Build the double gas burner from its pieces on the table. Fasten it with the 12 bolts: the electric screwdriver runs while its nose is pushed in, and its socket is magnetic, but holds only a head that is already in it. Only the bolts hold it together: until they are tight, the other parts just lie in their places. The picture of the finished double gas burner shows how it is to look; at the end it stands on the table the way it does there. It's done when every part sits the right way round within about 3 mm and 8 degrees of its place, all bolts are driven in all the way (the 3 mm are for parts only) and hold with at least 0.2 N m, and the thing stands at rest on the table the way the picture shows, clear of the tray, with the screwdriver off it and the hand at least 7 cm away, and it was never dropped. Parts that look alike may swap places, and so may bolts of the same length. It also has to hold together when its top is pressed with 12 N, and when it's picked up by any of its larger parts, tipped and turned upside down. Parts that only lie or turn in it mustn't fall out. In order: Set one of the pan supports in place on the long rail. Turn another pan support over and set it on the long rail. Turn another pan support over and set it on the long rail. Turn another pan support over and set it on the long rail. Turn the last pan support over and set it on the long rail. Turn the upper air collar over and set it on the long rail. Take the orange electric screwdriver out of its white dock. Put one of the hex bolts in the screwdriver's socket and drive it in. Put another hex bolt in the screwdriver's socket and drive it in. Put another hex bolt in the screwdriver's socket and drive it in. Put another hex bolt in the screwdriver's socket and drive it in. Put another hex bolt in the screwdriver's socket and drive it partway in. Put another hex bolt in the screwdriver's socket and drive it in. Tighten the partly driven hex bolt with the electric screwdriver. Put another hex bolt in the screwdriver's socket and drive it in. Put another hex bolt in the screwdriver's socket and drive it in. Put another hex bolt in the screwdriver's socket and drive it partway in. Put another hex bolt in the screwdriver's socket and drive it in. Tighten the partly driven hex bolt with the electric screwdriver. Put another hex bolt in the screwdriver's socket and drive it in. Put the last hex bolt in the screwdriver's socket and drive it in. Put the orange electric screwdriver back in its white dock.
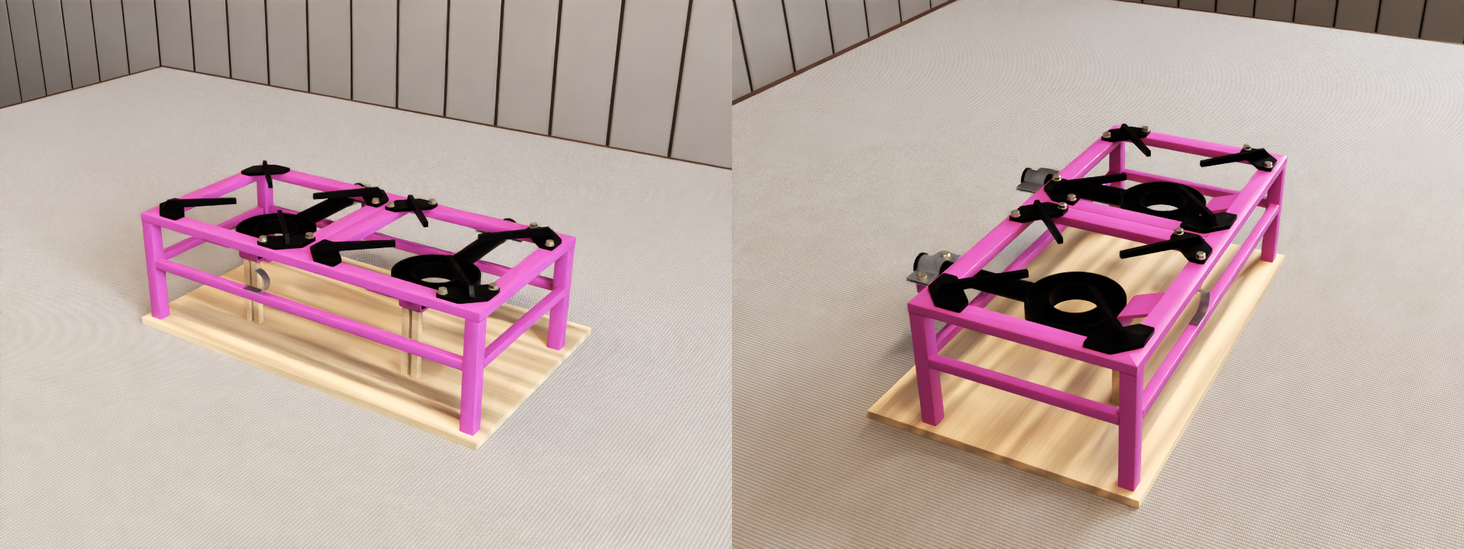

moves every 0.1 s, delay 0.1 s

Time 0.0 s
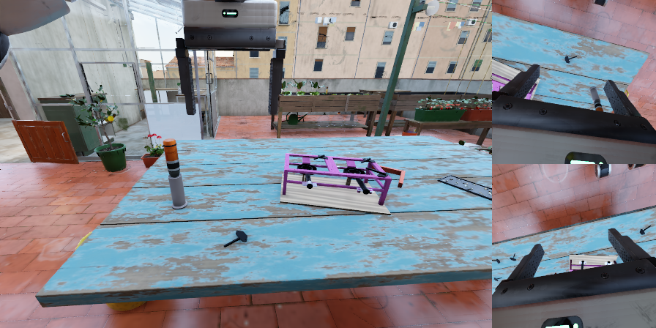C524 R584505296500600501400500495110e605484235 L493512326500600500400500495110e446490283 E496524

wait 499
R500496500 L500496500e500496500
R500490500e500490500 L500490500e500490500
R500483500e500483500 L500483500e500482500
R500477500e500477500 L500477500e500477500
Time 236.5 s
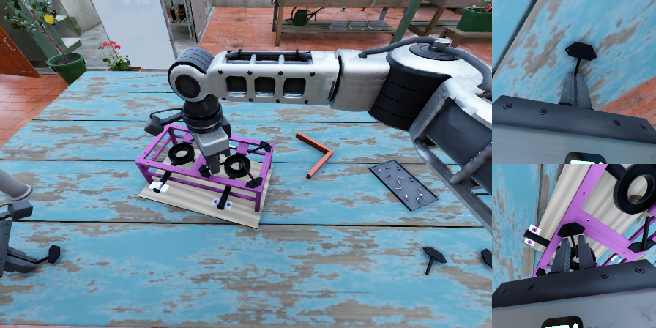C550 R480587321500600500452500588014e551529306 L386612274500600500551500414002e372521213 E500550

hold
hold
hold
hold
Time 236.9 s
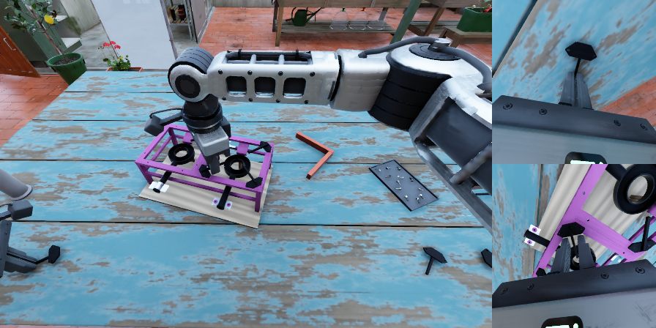C550 R480587321500600500452500588014e551529306 L386612274500600500551500414002e372521213 E500550

hold
hold
hold
hold
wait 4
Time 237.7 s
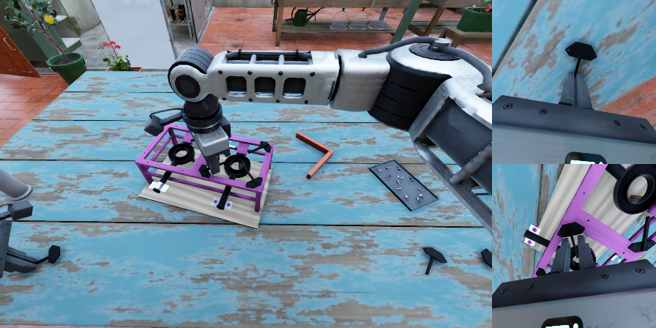C550 R480587321500600500452500588014e551529306 L386612274500600500551500414002e372521213 E500550

hold
hold
hold
hold
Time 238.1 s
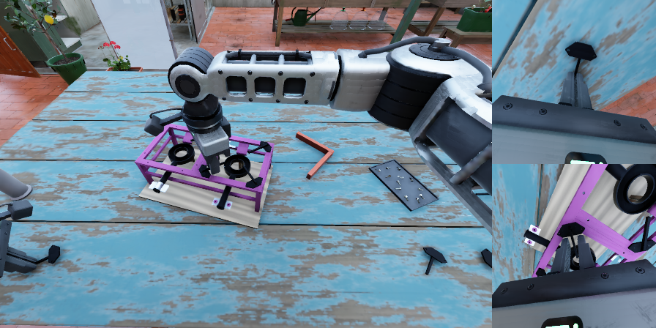C550 R480587321500600500452500588014e551529306 L386612274500600500551500414002e372521213 E500550

R499497499 L500498501
R499494499 L501494502
R502489500500497502500 L505488503501503498500
R505486501501494504506 L511483505501508496500
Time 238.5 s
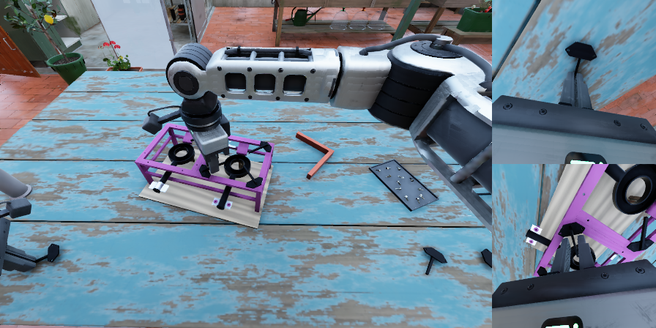C550 R480585320500600500452500587014e551528306 L387610275501600500550500414002e372521213 E500550

R509485502501489508500 L522480508501514493500
R513485502501483512500 L533480511501520490500
R518486502503478517500 L542480515503526487500
R520487502505475520500 L549480519505530484500
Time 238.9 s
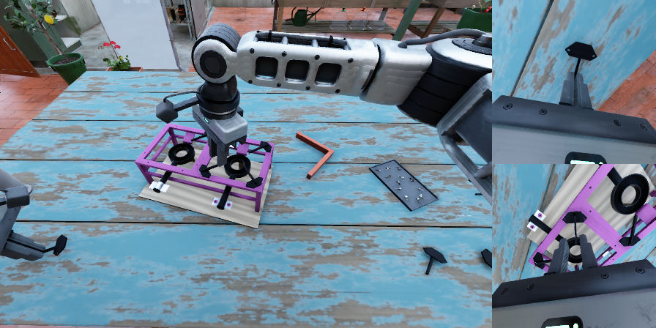C550 R485578321486599501436490576020e561527306 L397602279512599501528497404002e372522213 E500550

R521487502508473520500 L552480520508531484500
R522487502510473520500 L552481519510531484500
R522487502512474521500 L550480518511530483500
R522487502513475521500 L549479518513529483500
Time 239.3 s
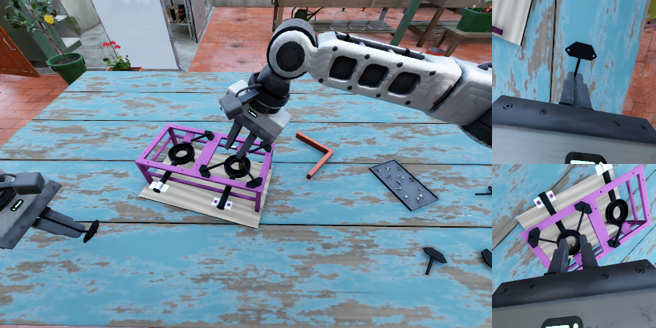C550 R494573322456590501419460543020e583533300 L419593287536593501483508402002e370524221 E500550

R522487502516476521500 L548479518515528484500
R523487502518477521500 L549478518517528484500
R524486502520478521500 L550478519518527484500
R524486502521480521500 L549479519520525484500
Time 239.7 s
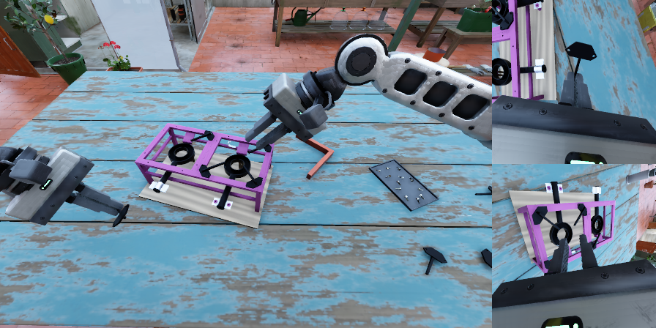C550 R504567323430572501428430502020e601541288 L440584295557582502450537422002e369526233 E500550

R524486503523482521500e524514469 L549479519522524483500
R524485503524484521500 L549479520523523483500e506503535
R524484502525486521500 L549479520524521484500
R524484501527488521500 L550479520526520484500
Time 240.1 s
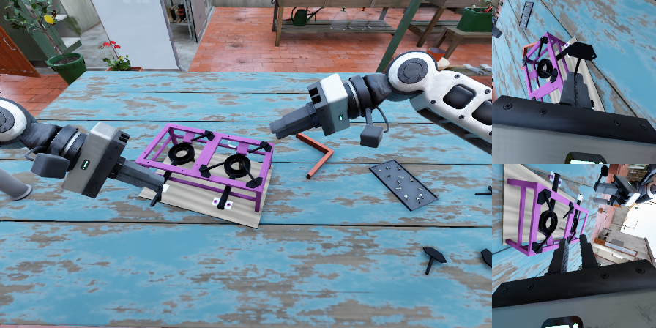C550 R514561324412547500457419461020e612547274 L462575303576565502441570459002e371528247 E500550

R524485502528490521500 L550479519527518484500
R524484502528492521500 L550477520528516484500e516512537
R522486502526494519500e500520484 L549476520529514484500
R519488502522496516500 L548476521530513484500
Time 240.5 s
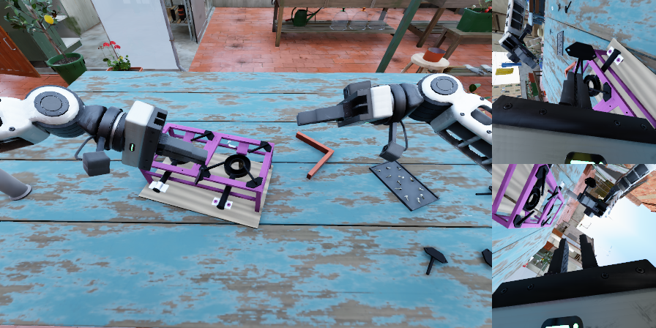C550 R525554324401517500488433427020e615555264 L483565311589545502455589506002e377532263 E500550

R514490502517498512500 L547477521531511484500
R509495501511499508500 L546479520531509484500
R505497501506500504500 L546479520532507484500
L545480519532505484500
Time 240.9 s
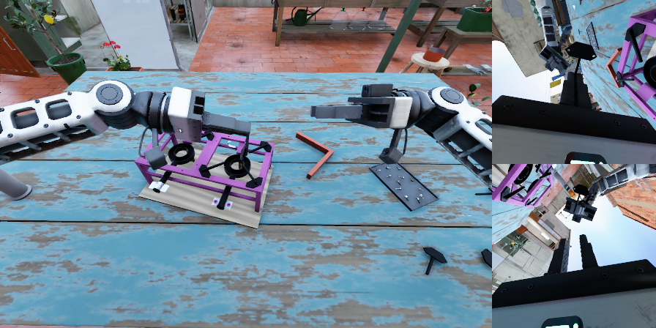C550 R530550325400501499500450414020e614561260 L503555320598521502481583552002e388542277 E500550

L542481517530503486500
L537483515526501488500
L528487511519500491500
L519491507513500493500
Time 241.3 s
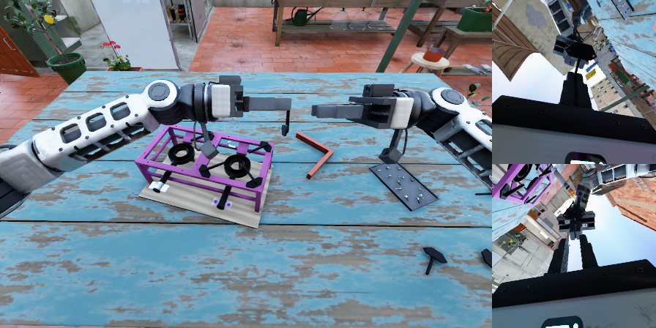C550 R530550325400501500500450413020e614561260 L521547327600501502498557582002e404557286 E500550

L509495504507500496500
L503499501
hold
hold
hold
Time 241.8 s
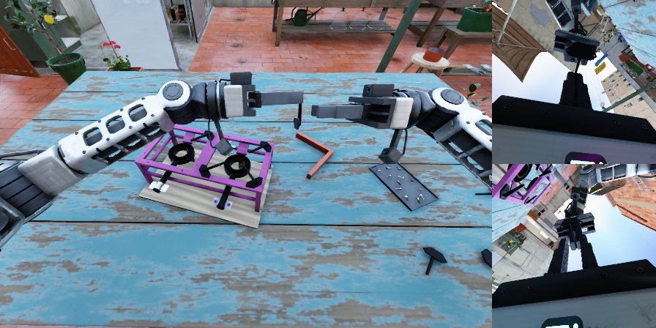C550 R530550325400501500500450413020e614561260 L524545328600496502500550587002e411562287 E500550

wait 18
R498500500500500501500
R495500500
R492501500500500501500
R488501500500500502500
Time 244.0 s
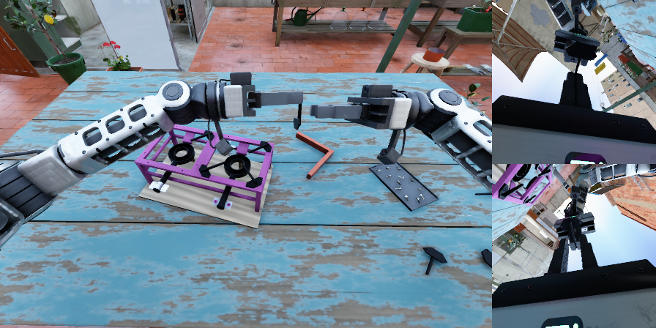C550 R530550325400500500500450413020e614562260 L524545328600496502500550586002e410561287 E500550

R487501500
R488500500
R491499500
R494500500
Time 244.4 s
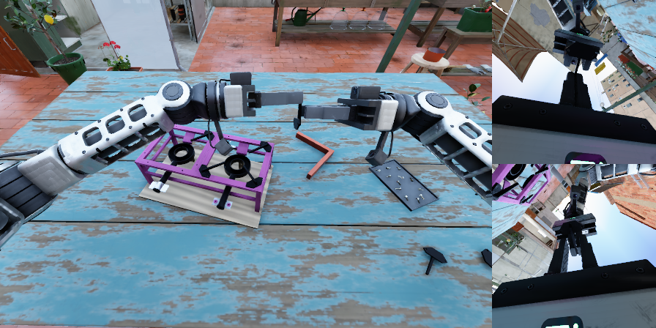C550 R525551325400498500501450413020e611564262 L524545328600496502500550586002e410561287 E500550

hold
R499500500500500500480
hold
hold
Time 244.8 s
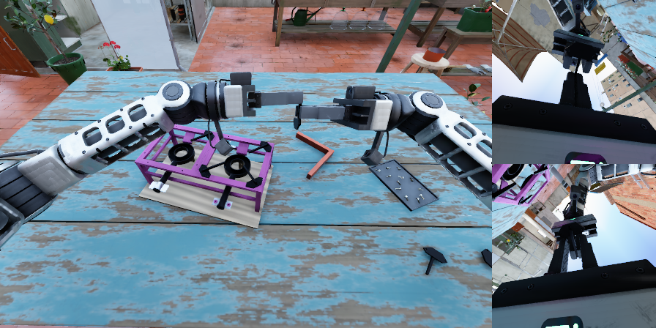C550 R523551325400498500501450413009e611564262 L524545328600496502500550586002e410561287 E500550

hold
hold
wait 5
Re473535497
hold
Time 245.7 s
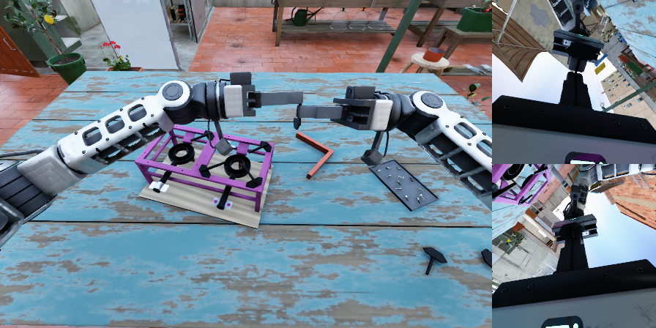C550 R523551325400499500501451413002e611564262 L524545328600496502500550587002e410561287 E500550

hold
L500499500500500500518
L500500500
hold
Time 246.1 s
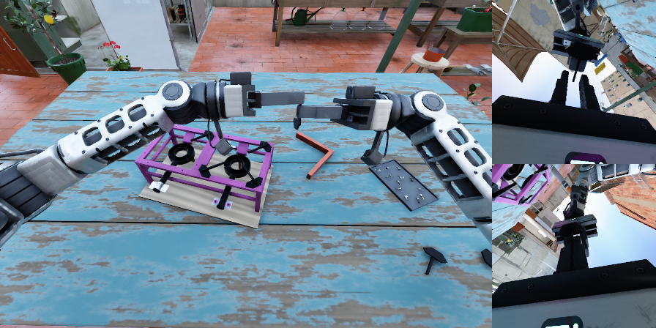C550 R523551325400499500501450413002e604573261 L524545328600496502500550586020e410561287 E500550

hold
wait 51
R503500500 L497500500
R506500500501500500500 L493499500e493495498
R506502501505500497500 L485500499499500502500
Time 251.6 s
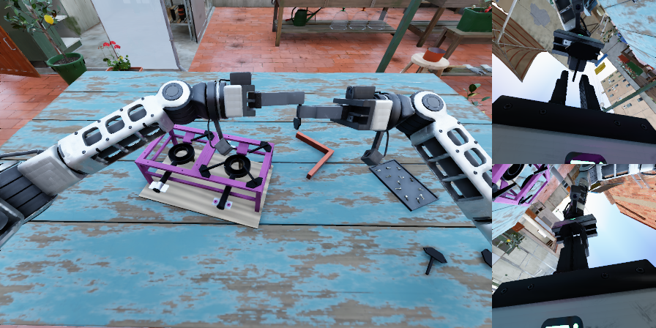C550 R523551325400498500501450413002e604573261 L524545328600496502500550586020e410562287 E500550

R503505502510500494500 L478501497498500504500
R497508504517499490500 L468504495495500508500
R491510505522498486500 L460505492491499514500
R486511506527496483500 L453506488487498520500
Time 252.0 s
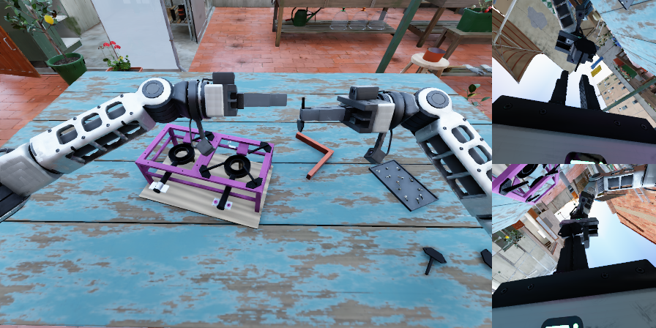C550 R524553326400507500498463407002e605572262 L515546327600502503497553584020e402557284 E500550

R482512506530494482500 L448507485484497524500
R481513506530492481500 L446509484483496526500e466451477
R481514506529490481500 L445510484483494528500
R482513506529487481500e490486524 L444510484483492528500
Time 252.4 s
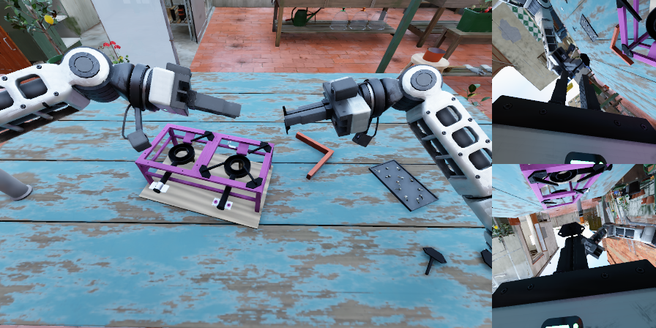C550 R517558329405533499502505400002e602569271 L493549321594535503473565571020e385537275 E500550

R482513507528486481500 L443510484484490528500
R483513507527484481500 L444511484485489528500
R483513506525482481500 L444510483486488529500
R482512507524480481500 L443509484488486529500
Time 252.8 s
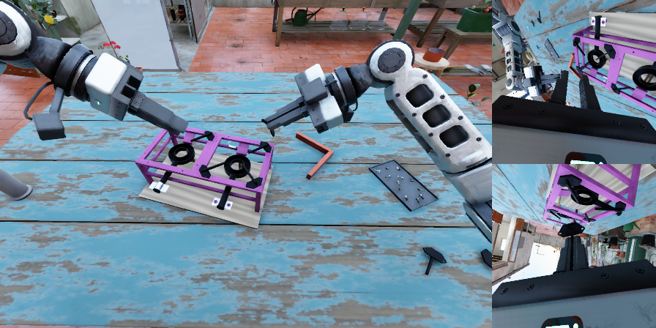C550 R510564332419558499530541414002e596563281 L469554314572570503438562549020e377525264 E500550

R482511507523478481500 L441509484490485528500
R482512507521477481500 L440508484491485528500
R483512507519476481500 L441506483492484528500
R484512507517474481500 L447504485494485526500
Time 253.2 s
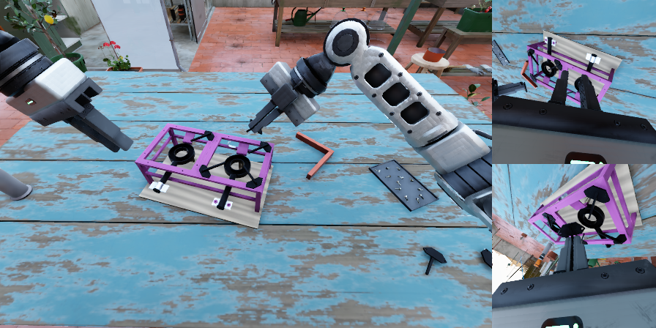C550 R502569335438579499567551446002e586556292 L444557307538593502410536524020e374522256 E500550

R484511507516473481500 L454503487496487523500
R484511507514472481500 L466503491498490518500
R484510506512471481500 L478502494499493512500
R484510506509470482500 L489501497
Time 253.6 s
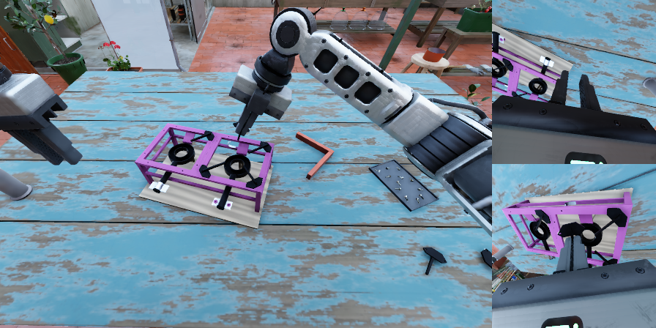C550 R495574338464593500593536489002e572548301 L425559302506600501400506503020e372521252 E500550

R485509507507470482500
R487510506505473484500 L499500500500500501500
R489512505503477486500
R492513503502484490500
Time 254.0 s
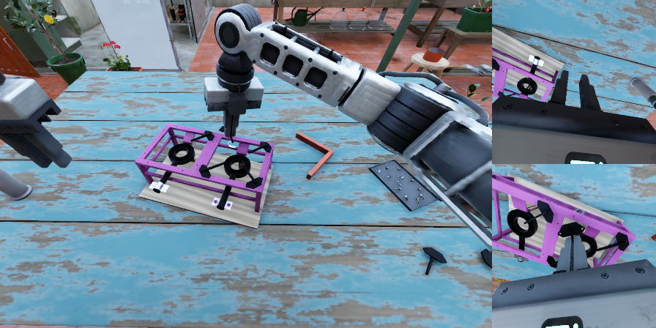C550 R489578340490599499594510533002e555539305 L422559301500600500400500500020e372521251 E500550

R495511502501490495500
R498509501500495498500
R500507501
R500504501
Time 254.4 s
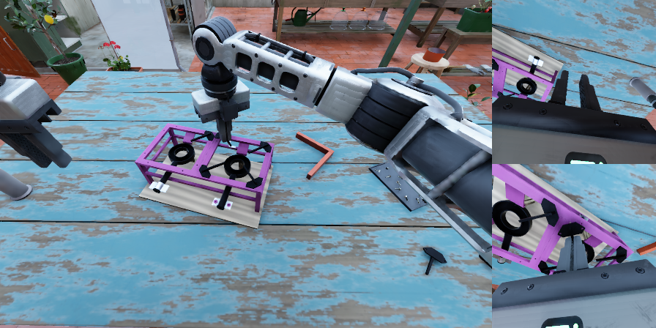C550 R486583341500600500587500549002e548538305 L422559301500600500400500500020e372521251 E500550

hold
R500500500
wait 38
R500501500
R499504501
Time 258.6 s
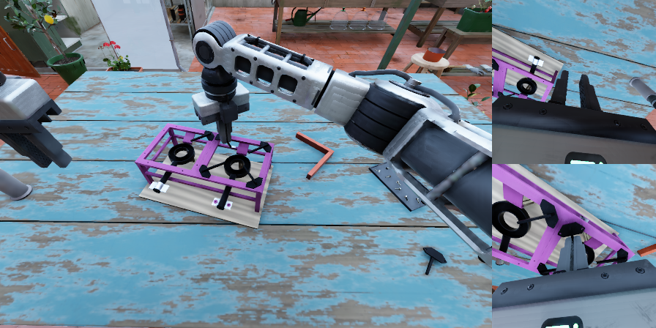C550 R486584341500600500587500549002e548539305 L422559301500600500400500500020e372521251 E500550

R499507501
R499506501
R500504500
R500502500
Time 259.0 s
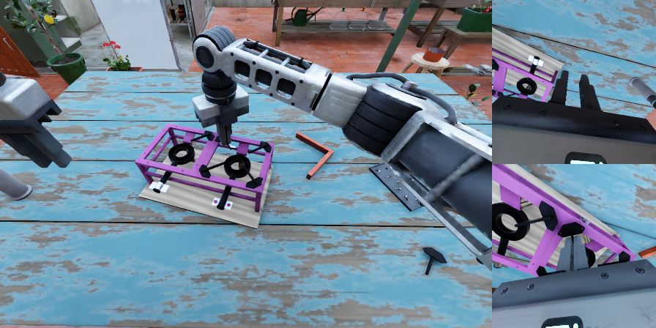C550 R486586342500600500587500549002e547540304 L422559301500600500400500500020e372521251 E500550

hold
hold
hold
hold
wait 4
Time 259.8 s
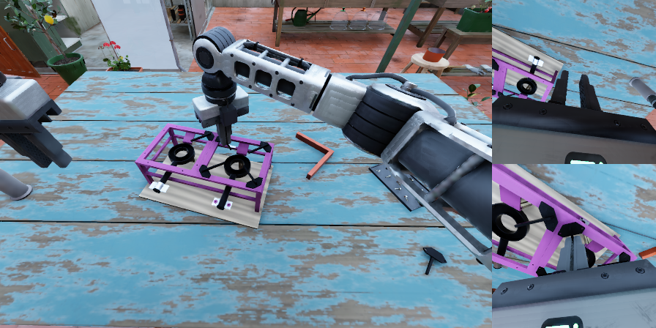C550 R486586342500600500587500549002e547540304 L422559301500600500400500500020e372521251 E500550

hold
hold
hold
hold
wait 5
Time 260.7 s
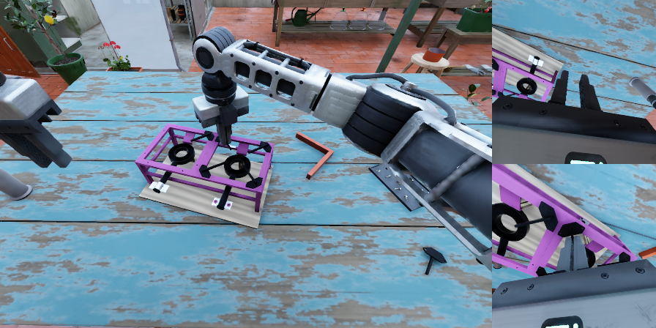C550 R486586342500600500587500549002e547540304 L422559301500600500400500500020e372521251 E500550

hold
hold
hold
hold
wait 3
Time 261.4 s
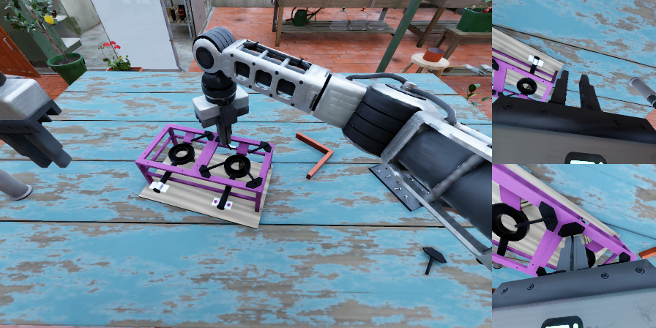C550 R486586342500600500587500549002e547540304 L422559301500600500400500500020e372521251 E500550

hold
hold
hold
hold
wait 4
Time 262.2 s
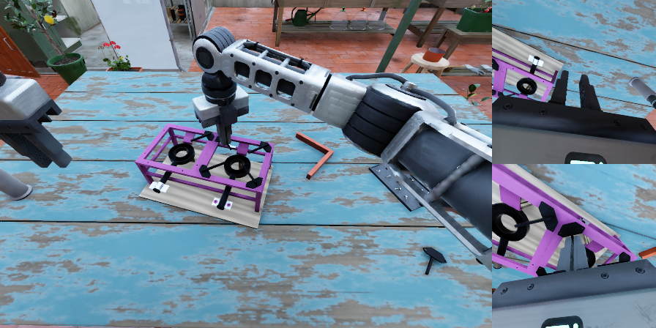C550 R486586342500600500587500549002e547540304 L422559301500600500400500500020e372521251 E500550

hold
hold
hold
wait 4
R500502500500500500515
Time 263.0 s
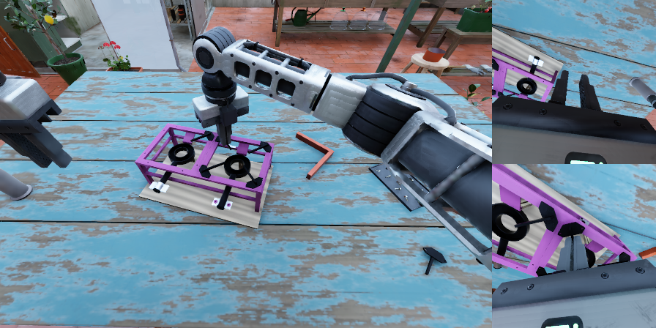C550 R486586342500600500587500549002e547540304 L422559301500600500400500500020e372521251 E500550

R500502500500500500512
hold
hold
hold
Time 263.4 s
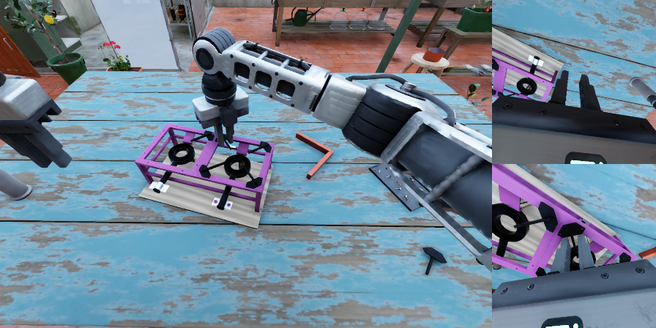C550 R486587342500600500587500549014e547540304 L422559301500600500400500500020e372521251 E500550

hold
hold
hold
hold
hold
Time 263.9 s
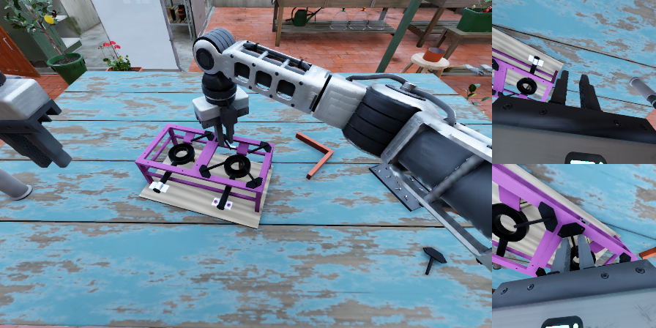C550 R486587342500600500587500549014e547540304 L422559301500600500400500500020e372521251 E500550

hold
hold
hold
hold
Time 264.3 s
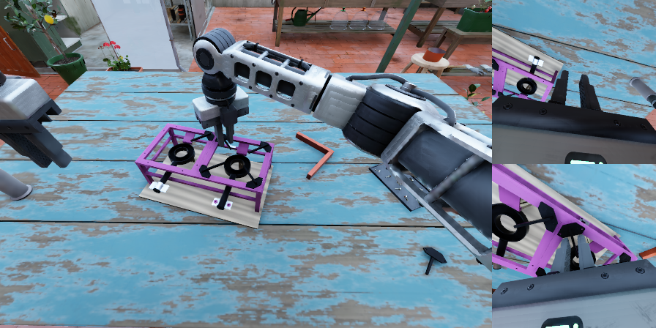C550 R486587342500600500587500549014e547540304 L422559301500600500400500500020e372521251 E500550

hold
hold
hold
hold
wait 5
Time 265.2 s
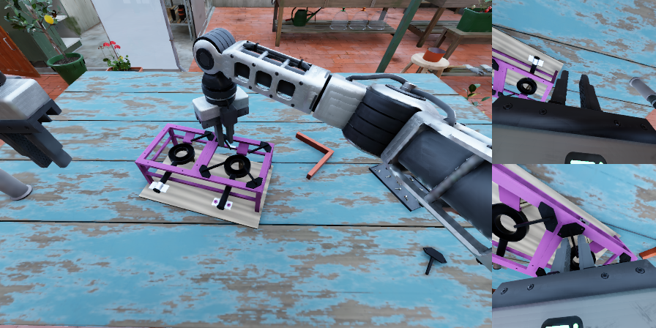C550 R486587342500600500587500549014e547540304 L422559301500600500400500500020e372521251 E500550

hold
hold
hold
hold
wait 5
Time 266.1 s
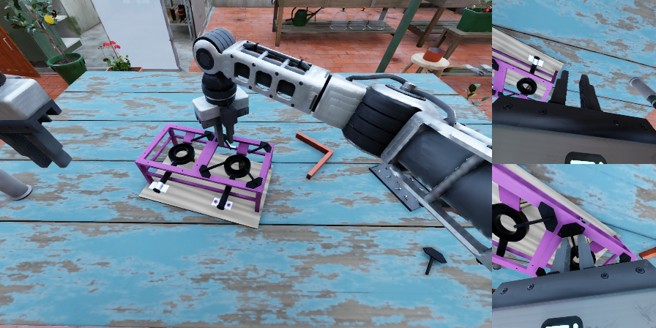C550 R486587342500600500587500549014e547540304 L422559301500600500400500500020e372521251 E500550

hold
hold
hold
hold
hold
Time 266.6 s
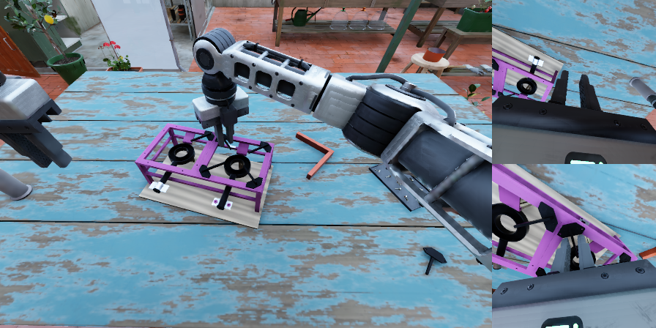C550 R486587342500600500587500549014e547540304 L422559301500600500400500500020e372521251 E500550

hold
hold
hold
hold
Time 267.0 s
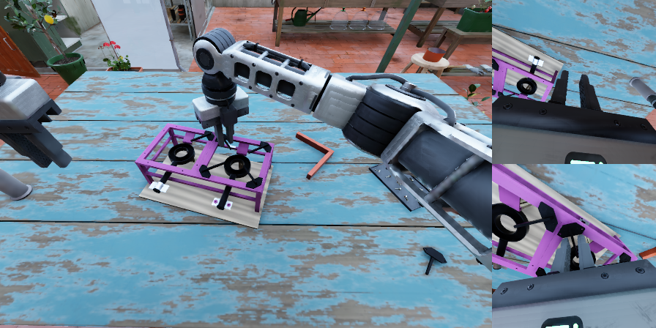C550 R486587342500600500587500549014e547540304 L422559301500600500400500500020e372521251 E500550

hold
hold
hold
hold
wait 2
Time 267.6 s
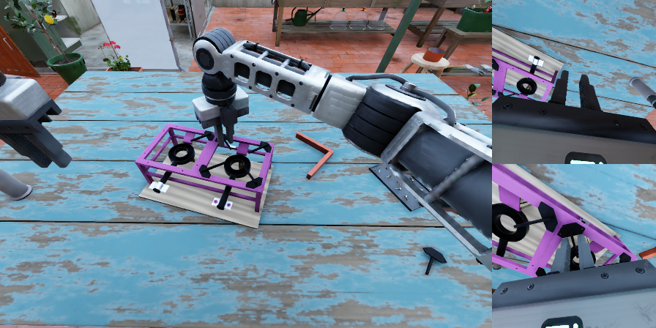C550 R486587342500600500587500549014e547540304 L422559301500600500400500500020e372521251 E500550

hold
hold
hold
hold
hold
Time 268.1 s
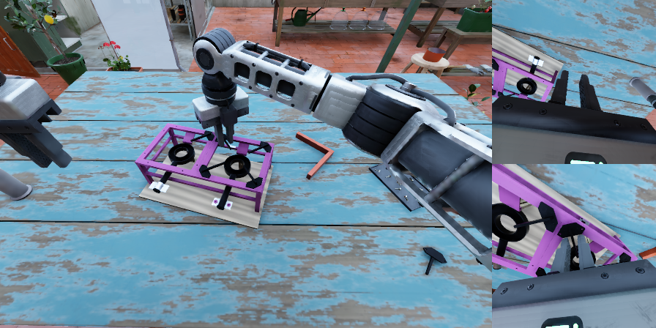C550 R486587342500600500587500549014e547540304 L422559301500600500400500500020e372521251 E500550

hold
hold
hold
hold
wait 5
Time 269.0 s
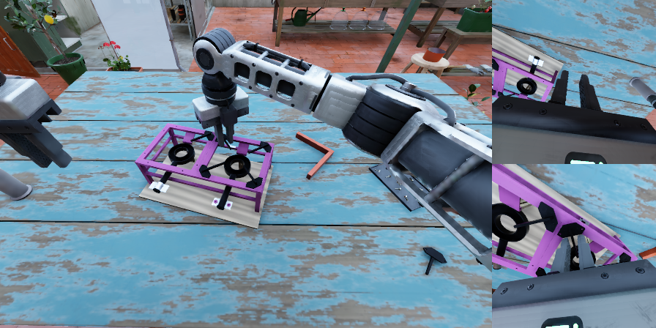C550 R486587342500600500587500549014e547540304 L422559301500600500400500500020e372521251 E500550

hold
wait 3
R500498500 L504500501500501498500
R500495500 L510500503500503495500
R502490498500501500500 L521500506500507491500
